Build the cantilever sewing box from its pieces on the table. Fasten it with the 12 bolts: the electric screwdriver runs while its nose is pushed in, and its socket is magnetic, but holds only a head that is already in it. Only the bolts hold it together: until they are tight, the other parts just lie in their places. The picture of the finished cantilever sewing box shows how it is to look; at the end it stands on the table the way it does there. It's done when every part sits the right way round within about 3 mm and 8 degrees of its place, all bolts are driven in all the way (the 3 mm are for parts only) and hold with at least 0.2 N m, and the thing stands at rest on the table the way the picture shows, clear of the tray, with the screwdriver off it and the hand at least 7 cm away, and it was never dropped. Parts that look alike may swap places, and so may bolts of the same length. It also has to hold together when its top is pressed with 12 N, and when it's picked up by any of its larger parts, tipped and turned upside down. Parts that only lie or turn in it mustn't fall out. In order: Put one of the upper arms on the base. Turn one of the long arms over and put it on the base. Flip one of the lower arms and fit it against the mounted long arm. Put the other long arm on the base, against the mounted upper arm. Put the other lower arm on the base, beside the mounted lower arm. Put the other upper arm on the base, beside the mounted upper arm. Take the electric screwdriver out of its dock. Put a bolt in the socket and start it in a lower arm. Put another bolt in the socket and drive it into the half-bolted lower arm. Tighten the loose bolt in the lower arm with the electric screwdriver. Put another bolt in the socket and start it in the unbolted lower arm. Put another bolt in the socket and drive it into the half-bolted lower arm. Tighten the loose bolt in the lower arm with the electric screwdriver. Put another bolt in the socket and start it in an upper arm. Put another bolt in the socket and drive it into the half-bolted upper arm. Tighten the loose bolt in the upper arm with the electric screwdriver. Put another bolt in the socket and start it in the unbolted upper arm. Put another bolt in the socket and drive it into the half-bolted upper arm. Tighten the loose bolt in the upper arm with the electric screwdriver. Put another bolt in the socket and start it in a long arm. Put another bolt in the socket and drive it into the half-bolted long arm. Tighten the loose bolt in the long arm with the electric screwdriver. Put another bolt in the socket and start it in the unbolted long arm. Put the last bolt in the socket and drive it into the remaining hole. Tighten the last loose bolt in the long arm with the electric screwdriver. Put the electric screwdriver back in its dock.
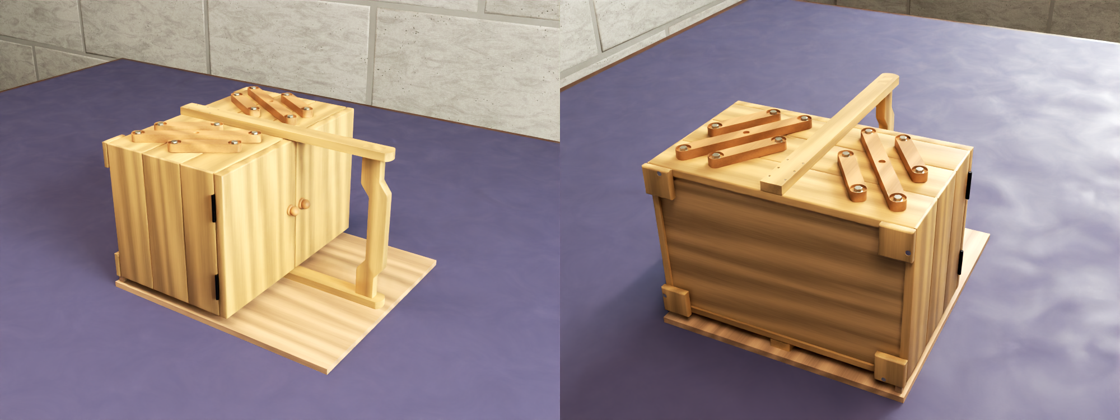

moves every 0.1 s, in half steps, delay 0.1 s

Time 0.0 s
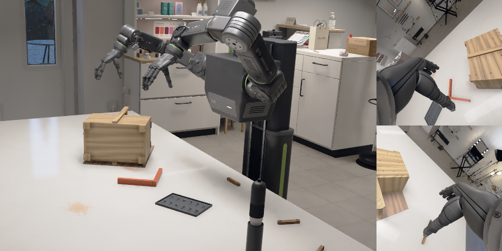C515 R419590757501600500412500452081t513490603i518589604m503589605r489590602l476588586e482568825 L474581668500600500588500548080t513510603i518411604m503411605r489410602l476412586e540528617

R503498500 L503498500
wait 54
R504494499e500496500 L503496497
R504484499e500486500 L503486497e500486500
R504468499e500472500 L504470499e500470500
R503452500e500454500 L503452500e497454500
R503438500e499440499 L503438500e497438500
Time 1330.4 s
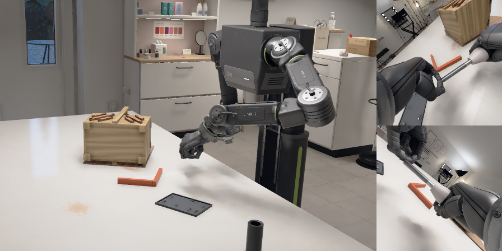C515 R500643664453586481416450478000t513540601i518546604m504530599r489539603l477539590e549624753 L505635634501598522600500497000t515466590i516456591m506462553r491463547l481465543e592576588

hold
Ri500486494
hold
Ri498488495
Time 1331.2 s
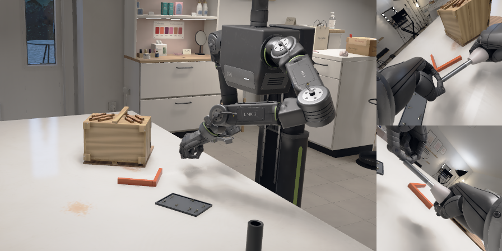C515 R500643664453586481416450478000t513541601i518547604m504531600r489539603l477538590e549624753 L505635634501598522600500497000t515466590i516456591m506462553r491463547l481465543e592576588

Rt503515493i499486493m500500501l502499500
Ri500485493m500499500
Ri500486494
Rt503516493
hold
Rm500500499
Rl502499499
Lt503487491i502511493
Lt501496498i501504498
Rm500499500 Lt500501500i500499500
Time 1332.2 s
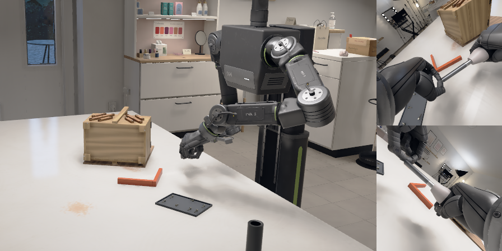C515 R500643664453586481416450478000t513540602i517546604m504530599r489539603l477539590e549624753 L505635634501598522600500497000t515466590i516456591m506462553r491463547l481465543e592576588

Rl501499500 Lt500502500
Lt500503500i499497500
Lt500503500i499497500
Rm500499499 Lt500504500i499495500
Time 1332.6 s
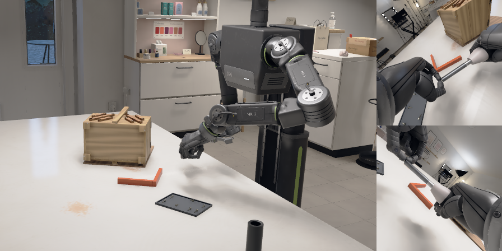C515 R500643664453586481416450478000t513540602i517546604m504530599r489539603l476539591e549624753 L505635634501597522600500497000t515469590i516453591m506462553r491463547l481465543e592576588

hold
Li499496500
Lm500500501r500501501l500500501
Li500499500m500501505r500500503l500501503
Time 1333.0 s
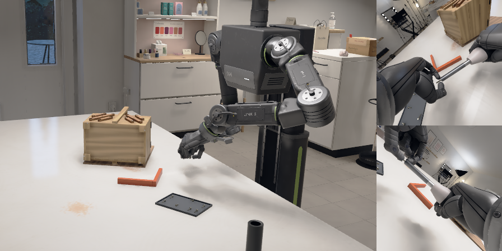C515 R500643664453586481416450478000t513540602i517546604m504530599r489539603l476539591e549624753 L505636635501597522600500497003t515472590i515449591m506462553r491464547l481465543e592576588

Li500501500m500502506r500501504
Lm500501506r500503504l501501504
Lm500500505r500502504
Lr500501504l500500502
